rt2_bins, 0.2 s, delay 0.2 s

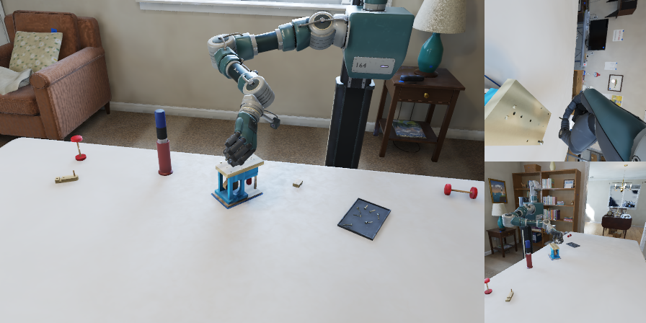R 582 -402 137, 37 -65 -67, 87 49 0, 0, tips 17 40 107, 19 53 108, 7 43 70, -10 41 63, -21 39 57. Base. Camera 1442 -235 662, -85 -12 -51, -15 99 1

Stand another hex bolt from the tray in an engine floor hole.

0 127 129 128 116 122 129 255 128 128 128 128 128 128 128 128 128 128 128 128 128 128 128 128 128 128
